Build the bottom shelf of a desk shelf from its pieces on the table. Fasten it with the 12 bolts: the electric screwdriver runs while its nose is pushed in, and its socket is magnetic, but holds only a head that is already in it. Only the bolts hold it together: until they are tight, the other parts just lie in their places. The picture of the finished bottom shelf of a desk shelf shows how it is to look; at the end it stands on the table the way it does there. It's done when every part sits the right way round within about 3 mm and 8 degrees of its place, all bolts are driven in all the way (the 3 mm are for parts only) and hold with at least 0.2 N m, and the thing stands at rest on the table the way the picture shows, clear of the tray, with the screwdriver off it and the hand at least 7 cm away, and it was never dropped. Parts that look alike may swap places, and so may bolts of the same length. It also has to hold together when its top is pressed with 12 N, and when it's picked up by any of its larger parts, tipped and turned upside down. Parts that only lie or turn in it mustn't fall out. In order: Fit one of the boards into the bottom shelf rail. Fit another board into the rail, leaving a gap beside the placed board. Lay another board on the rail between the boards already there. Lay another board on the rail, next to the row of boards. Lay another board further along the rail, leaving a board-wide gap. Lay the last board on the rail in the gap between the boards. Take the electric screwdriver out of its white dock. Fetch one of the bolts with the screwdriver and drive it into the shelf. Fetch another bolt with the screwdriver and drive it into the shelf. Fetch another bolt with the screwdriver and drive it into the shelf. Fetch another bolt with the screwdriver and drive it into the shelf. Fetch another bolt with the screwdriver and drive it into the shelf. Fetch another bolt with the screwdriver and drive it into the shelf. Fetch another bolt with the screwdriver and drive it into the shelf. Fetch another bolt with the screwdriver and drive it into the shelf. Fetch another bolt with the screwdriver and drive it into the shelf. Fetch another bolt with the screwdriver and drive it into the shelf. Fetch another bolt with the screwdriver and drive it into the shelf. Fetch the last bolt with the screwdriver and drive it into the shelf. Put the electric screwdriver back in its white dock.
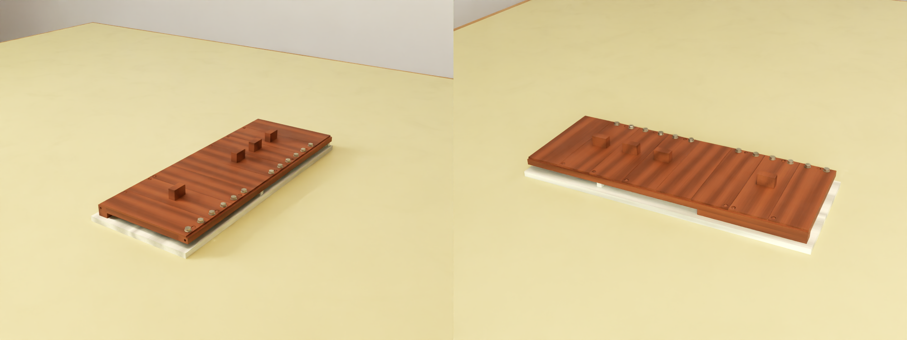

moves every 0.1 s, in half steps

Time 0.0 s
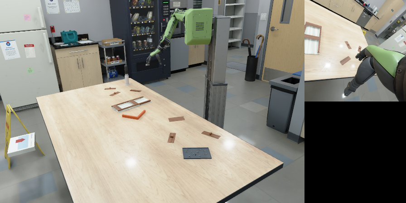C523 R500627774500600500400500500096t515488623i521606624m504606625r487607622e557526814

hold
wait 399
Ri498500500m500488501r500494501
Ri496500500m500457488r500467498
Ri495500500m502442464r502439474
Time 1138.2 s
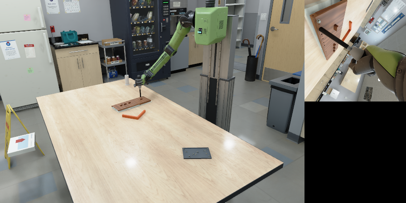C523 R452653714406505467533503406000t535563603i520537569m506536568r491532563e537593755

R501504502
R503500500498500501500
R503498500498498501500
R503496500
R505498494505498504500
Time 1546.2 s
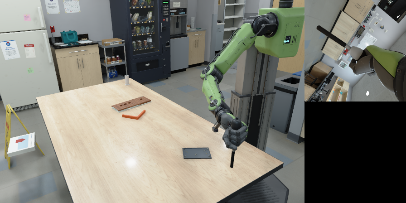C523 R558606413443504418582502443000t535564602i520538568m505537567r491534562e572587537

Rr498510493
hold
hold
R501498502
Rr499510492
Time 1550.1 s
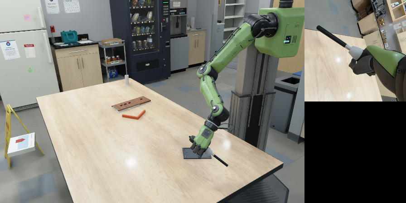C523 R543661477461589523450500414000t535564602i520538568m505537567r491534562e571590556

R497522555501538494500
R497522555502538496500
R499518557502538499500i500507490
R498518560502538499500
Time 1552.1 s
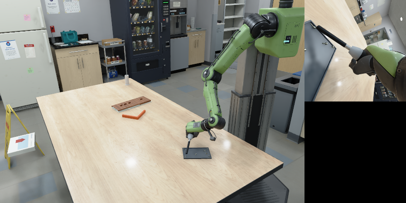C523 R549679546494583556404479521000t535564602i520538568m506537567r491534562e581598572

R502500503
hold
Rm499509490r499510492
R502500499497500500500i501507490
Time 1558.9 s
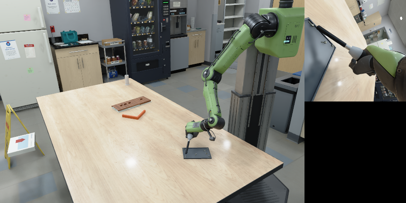C523 R548680546493583555404479520000t535564602i520538568m505537567r491534562e581598572

R492512509
R499510506498498497500
R503508500
R502506496
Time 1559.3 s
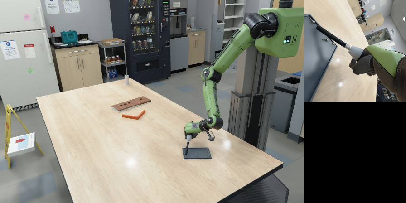C523 R547682547494584554403481518000t535564602i520538568m505537567r491534562e581598573

R501504494
R499504496
R499502496m501509490
hold
R500500497500500500500i501507490
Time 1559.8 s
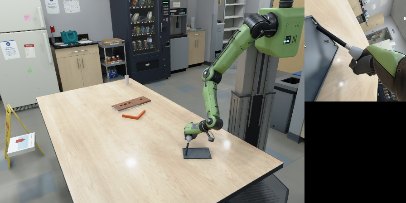C523 R547683546494584554403482519000t535564602i520538568m506537567r491534562e581598572

hold
hold
hold
hold
Rm500509490
hold
hold
Rm499509491r498510492
hold
hold
Rr499510492
hold
Ri502506490
hold
Rm500509490
Rr500510492
hold
Ri501507490
hold
hold
hold
hold
Rm501509490r499510492
Ri500507490
hold
hold
hold
Rm500509490
hold
hold
hold
Rm499509490
hold
hold
Ri501507490
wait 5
Rm500509491
hold
hold
hold
Rm501509490
hold
Ri502507491
Rr498510492
hold
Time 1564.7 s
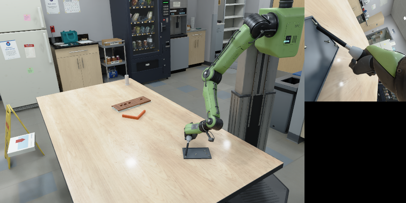C523 R547683546494584554403482519000t535564602i520538568m506537567r491534562e581598572

Rm500509490
Rr499510492
Ri501507490
hold
Rm499509490
hold
Ri500507490
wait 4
Rr500510492
R502496499m500509490
R502492496
R499492493i501506490
R499494493500500500500
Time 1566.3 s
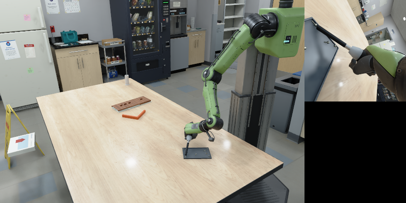C523 R547682546494584554403481518000t535564602i520538568m505537567r491534562e581598571

R499498496
R499498496m501509490
R501498494
R501498494r499510492
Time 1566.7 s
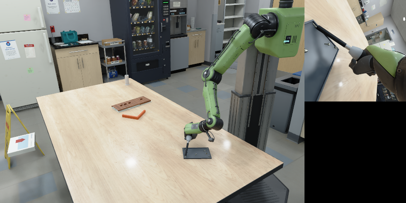C523 R546682545494584554403481518000t535564602i520538568m506537567r491534562e581598571

hold
R500500497
R499500496m500509490
R501500494
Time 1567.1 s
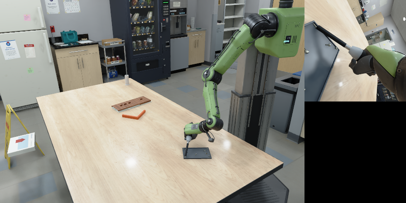C523 R546682544494584554403481518000t535564602i520538568m506537567r491534562e581598570

R501500494
hold
R502502499
Rm499509490
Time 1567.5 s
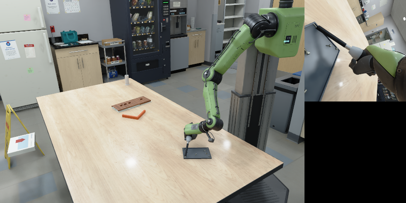C523 R546682544494584554403481519000t535564602i520538568m506537567r491534562e581598570

R502504499
R500504500499500498500
Ri501506490
R500500497
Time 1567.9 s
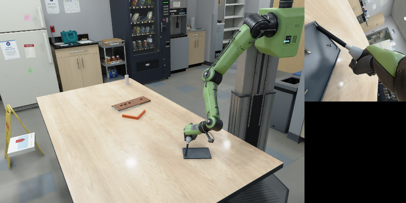C523 R546683544495584554403482519000t535564602i520538568m505537567r491534562e581599569

hold
hold
R500498497m500509490
hold
R498496497
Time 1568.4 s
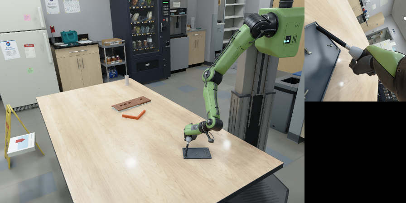C523 R546683543495584554403482519000t535564602i520538568m505537567r491534562e581599569

hold
R499496496500500500500
Rm501509490
R502496496
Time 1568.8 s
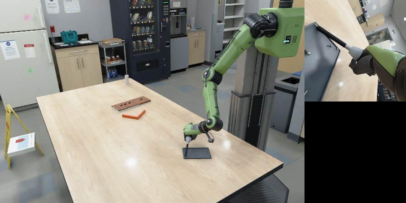C523 R546683543495584554403482518000t535564602i520538568m506537567r491534562e581599569

R501496494
hold
R501498494
R501496494
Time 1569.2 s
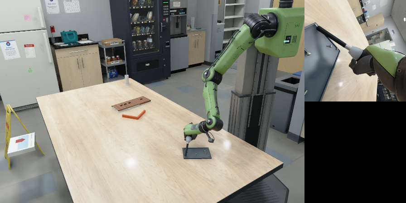C523 R546682543494584555403482518000t535564602i520538568m506537567r491534562e581598569

hold
R500498497m500509490r498510492
hold
R502500499
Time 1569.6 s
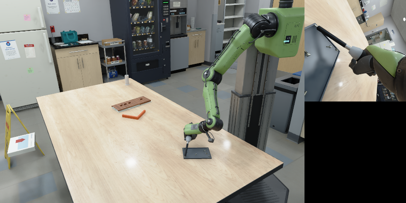C523 R546682543494584555403481518000t535564602i520538568m506537567r490533561e581598569

R504500502498500501500
R504498505
R502494506r499510493
R503494508
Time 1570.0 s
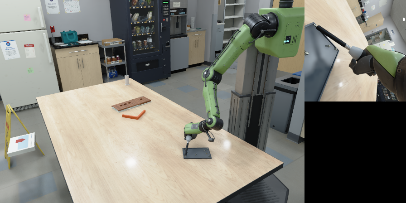C523 R546681544494584554404481518000t535564602i520538568m506537567r490534562e581598570

R503494508m499509491
R503494508500500500500r500510492
R501492504
R501494502500500500500
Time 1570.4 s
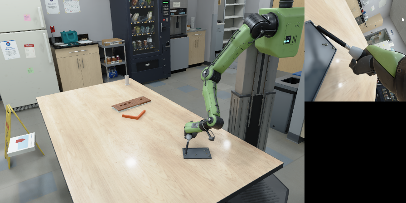C523 R546680545493583555404480518000t535564602i520538568m505537567r491534562e580597572

hold
Rm500509490
hold
hold
Rr499510492
hold
hold
hold
Rm501509490
hold
hold
hold
hold
hold
Rm500509490
hold
hold
hold
Rm499509490
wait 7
Rm500509490
